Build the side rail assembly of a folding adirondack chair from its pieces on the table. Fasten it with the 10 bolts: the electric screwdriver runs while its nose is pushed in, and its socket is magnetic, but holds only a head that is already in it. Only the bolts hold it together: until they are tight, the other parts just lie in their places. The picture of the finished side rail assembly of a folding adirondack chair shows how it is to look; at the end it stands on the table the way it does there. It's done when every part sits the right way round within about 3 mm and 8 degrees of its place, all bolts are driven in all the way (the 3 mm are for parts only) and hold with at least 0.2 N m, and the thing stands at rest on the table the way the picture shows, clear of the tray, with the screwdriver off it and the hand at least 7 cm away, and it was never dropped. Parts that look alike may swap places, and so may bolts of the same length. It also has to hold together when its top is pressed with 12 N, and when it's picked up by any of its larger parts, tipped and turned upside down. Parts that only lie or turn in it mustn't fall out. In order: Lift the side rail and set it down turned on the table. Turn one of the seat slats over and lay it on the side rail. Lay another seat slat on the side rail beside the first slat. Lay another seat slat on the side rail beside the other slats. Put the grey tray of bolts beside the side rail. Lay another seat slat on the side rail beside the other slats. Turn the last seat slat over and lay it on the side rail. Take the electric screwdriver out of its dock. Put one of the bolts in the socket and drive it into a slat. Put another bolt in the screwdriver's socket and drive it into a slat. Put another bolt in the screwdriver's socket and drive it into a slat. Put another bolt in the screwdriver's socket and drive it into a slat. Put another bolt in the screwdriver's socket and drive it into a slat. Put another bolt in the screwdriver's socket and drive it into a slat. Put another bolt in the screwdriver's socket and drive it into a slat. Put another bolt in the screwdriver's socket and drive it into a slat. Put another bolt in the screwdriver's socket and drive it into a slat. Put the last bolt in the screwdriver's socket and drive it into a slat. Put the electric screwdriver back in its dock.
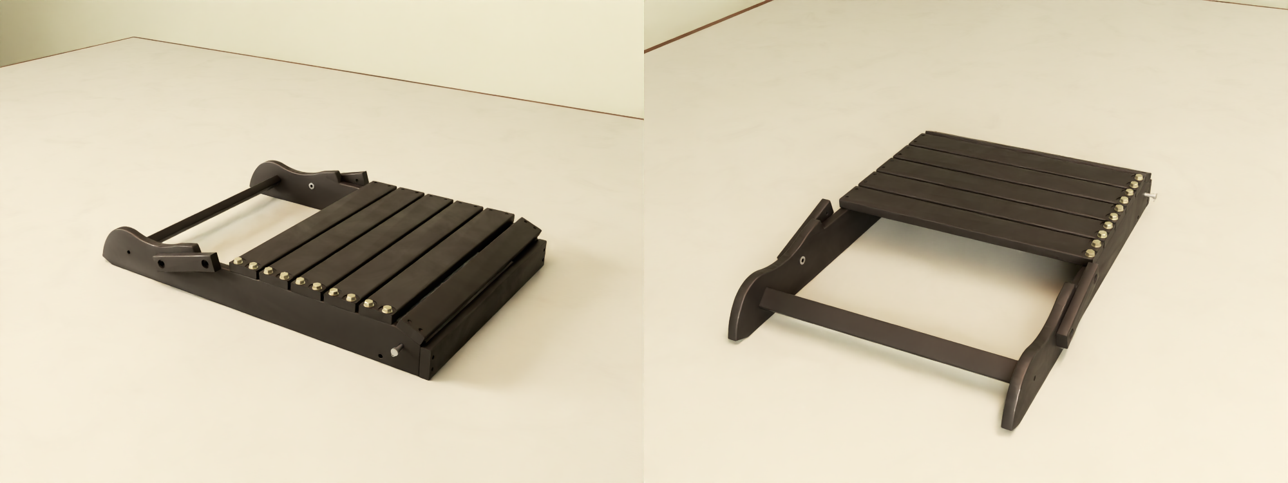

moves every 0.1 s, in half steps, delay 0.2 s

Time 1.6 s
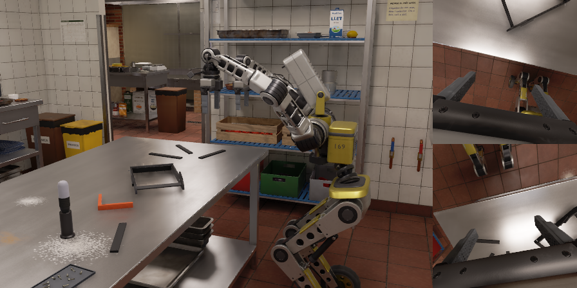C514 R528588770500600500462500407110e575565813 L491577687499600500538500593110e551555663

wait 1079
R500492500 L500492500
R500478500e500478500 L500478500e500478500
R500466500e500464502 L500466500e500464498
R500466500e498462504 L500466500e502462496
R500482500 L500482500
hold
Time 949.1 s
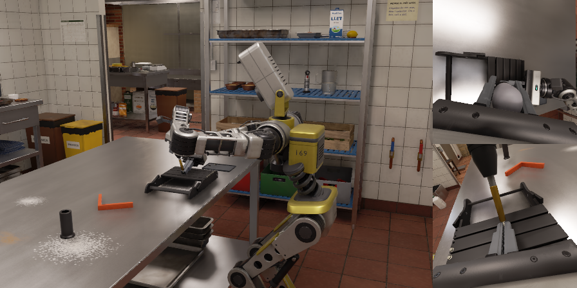C514 R459652718460546421411500545002e544621797 L451623710481581555552461576035e469590609

L500506502
L500508504
L500508504
L500510504
L502510504
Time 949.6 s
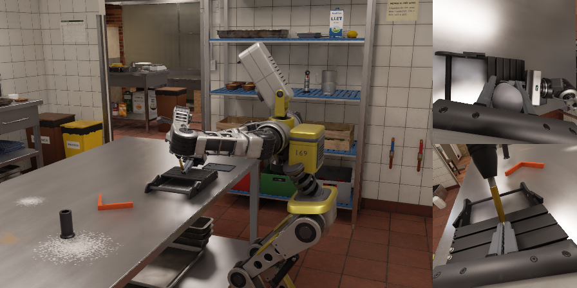C514 R459652718460546421411500545002e544621797 L451623710480581555552461576035e469590609

L502510504
L500510504
L500510504
hold
R500504498
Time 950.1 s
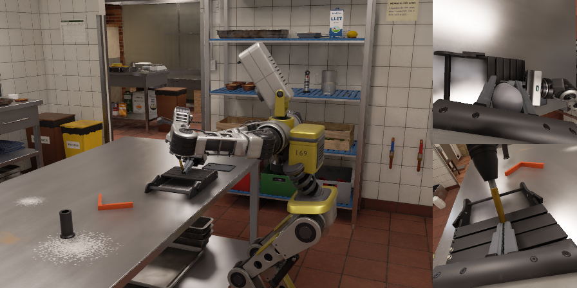C514 R459652718460546421411500545002e544621797 L451624710480581555552461576035e469590609

L500504502
L500500500
L500500500
L500500500
hold
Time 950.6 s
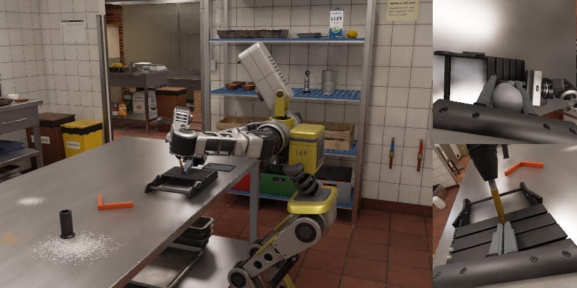C514 R459652718460547421411500545001e544621797 L451624710480581555552461576035e469590609

hold
hold
hold
hold
hold
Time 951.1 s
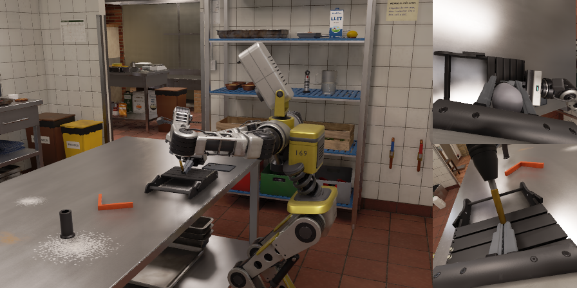C514 R459652718460547421411500545001e544621797 L451624710480581555552461576035e469590609

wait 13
R500506498500500500514
R500506498500500500512
hold
R500506498
hold
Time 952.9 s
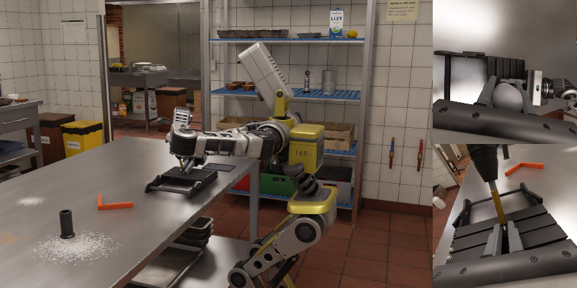C514 R459652718460546421411500545013e544622797 L451624710480581555552461576035e469590609

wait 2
R502504502
R502502504
R505496510 L500498498
R508488517 L500496498
R513480529 L506494497498500502500
R520480538500498500496 L514492499494500503500
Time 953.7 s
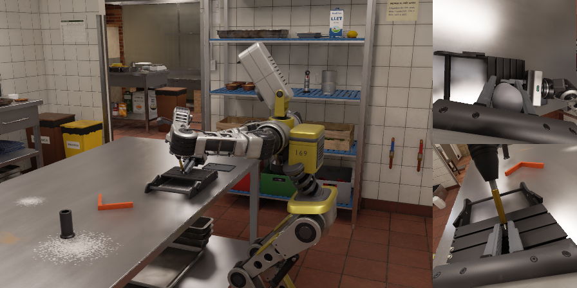C514 R460652719460547421411500545013e545621798 L451624710480581555552461576035e469590609

R528482551 L530492501488500505500
R535484563502500500500 L546492501485500508500
R544490574510494501500e554476530 L562492501481500510500e495460533
R551496581523488504500 L570492501477500511500
R551502585539478508500 L574490500475500511500
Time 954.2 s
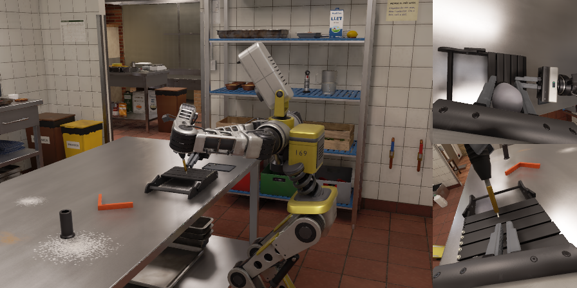C514 R467647733460548422411499545008e556617805 L458622710476585548554471579035e468584613

R549506583555468510500 L574492498475500511500
R545506582568460511500 L568494499477500511500
R539506584573456508500 L558496500481500510500
R530508589573450502500 L540498500487500507500
R522510592570444499500 L524502499490500503500
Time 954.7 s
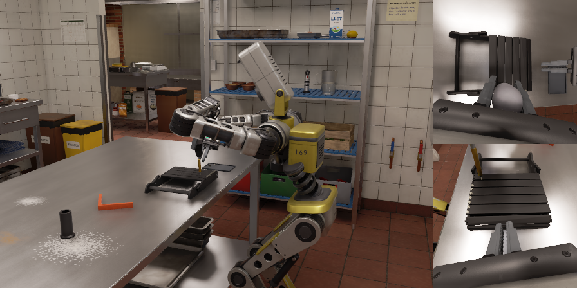C514 R480648754474577442404478514008e563606809 L477620710467590528555494583035e468573629

R516514593566444493500e467464489 L510504499496500500500
R512516589561446489500 Le502496502
R506522574551454490500e471478489
R504528554537466492500
R501524530524480495500 L500496500
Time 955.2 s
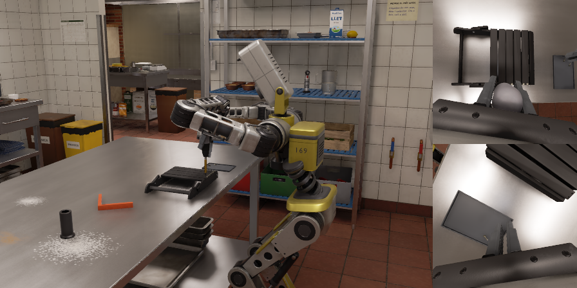C514 R486651778495599487410490457008e556599807 L482621709464590524555500583035e469570632

R503528512
R500518504504498500500
R502510502
hold
hold
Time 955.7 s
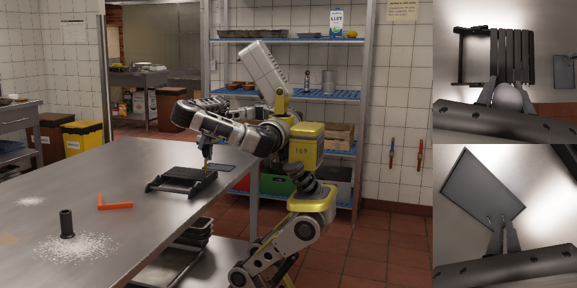C514 R486657784499600502416500445008e555599807 L482621709464590524555500583035e468570632

hold
hold
hold
hold
hold
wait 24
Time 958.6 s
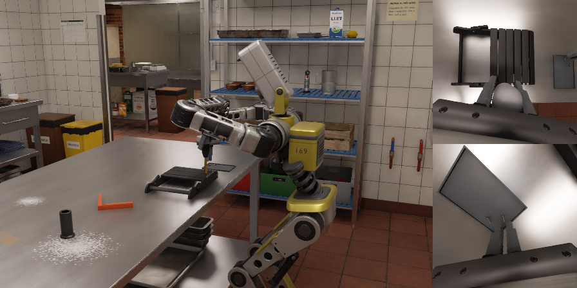C514 R486657784499600502416500445008e555599807 L482621709464590524555500583035e468570632

hold
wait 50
R500506500 L500502500
R500512500 L500504498
R500518502 L502506498
R500520502 L502506498
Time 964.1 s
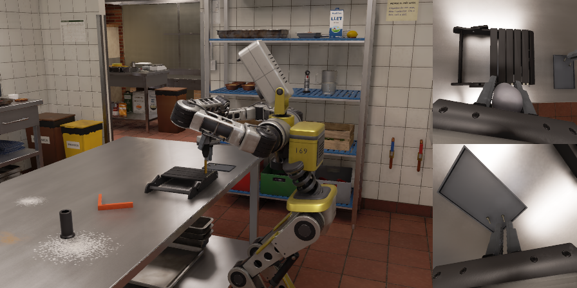C514 R486658784499600502416500445008e555600807 L482622709464590524555500583035e468570632

R502520500 L500504500
R502516500500500500503 L500502500
R500510500500500500503 L500500500
R500504502500500500495 L500500500
R500500500 L500500500
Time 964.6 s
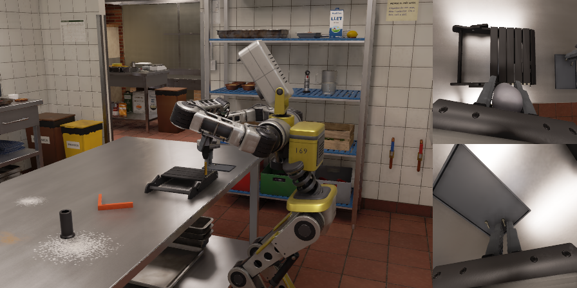C514 R486663784499600502416500445011e555602806 L482623709464590524555500583035e468571632

L500500500
L500500500
L500500500
R502500498
hold
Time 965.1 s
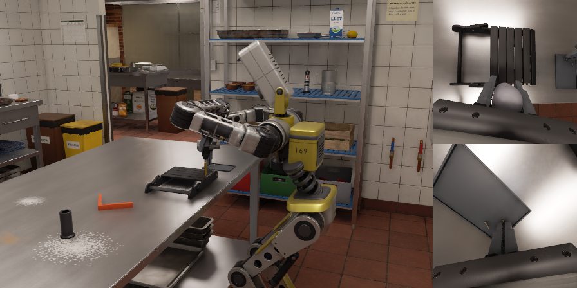C514 R486663784499600502416500445003e555602806 L482624709464590524555500583035e468571632

R504500496
R506500495
R505500493
R503500494
R503502494
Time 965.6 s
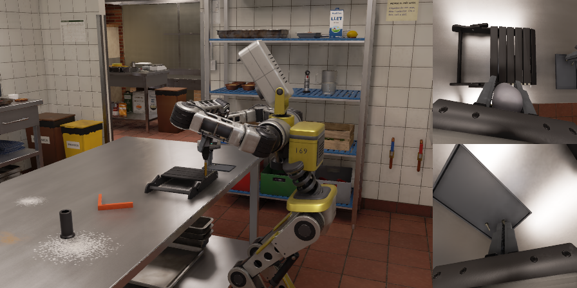C514 R487663783499600502416500445003e555602807 L481624709464590524555500583035e468571632

R502504496
R502504498
R500504500
R500504500
R500504500
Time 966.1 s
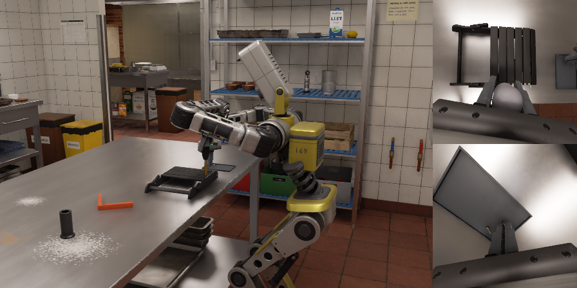C514 R488663782499600502416500445003e555602807 L482624709464590524555500583035e468571632

hold
R500502500500500500495
hold
hold
hold
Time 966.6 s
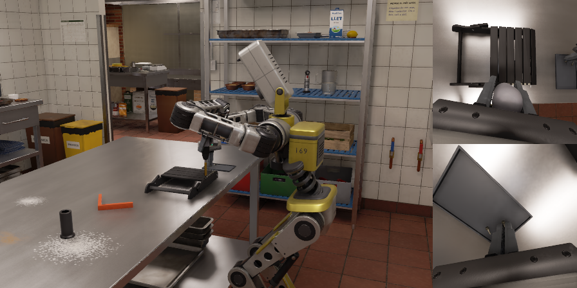C514 R488664782499600502416500445002e555602807 L482624709464590524555500583035e468571632

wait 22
R500498500
R500490500 L500500500
R500480496498502500500
R497468486490508503500 L500502498
R493460471480518504500
R491456451466530506500 L500502500
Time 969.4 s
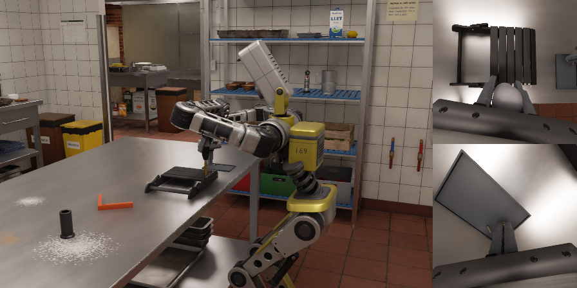C514 R488660781498600499415498447002e556601807 L481624709464590524555500583035e468571632

R487460433455540509500
R483466419445550510500 L500500500
R477470412438554507500 L500500500
R471474413434552503500 L500502500
R465480413431550497500e510530501
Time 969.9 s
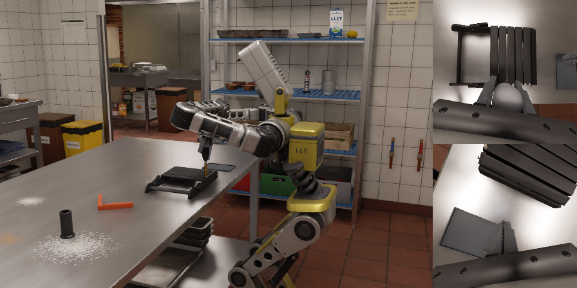C514 R483650763484591461403478489002e560604808 L481625709464590524555500583035e468572632

R459486416429546492500 L502500500
R453490417430540489500 L502500500
R451492419441534492500 L500500500
R451494419455526495500
R453498419472516497500
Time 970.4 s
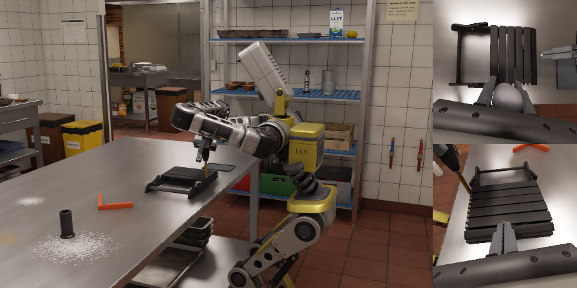C514 R472646741465557425408493537002e559614806 L482625709464590524555500583035e468572632

R456504424486508498500
R463510432
R470514443
R479520458
R487518473
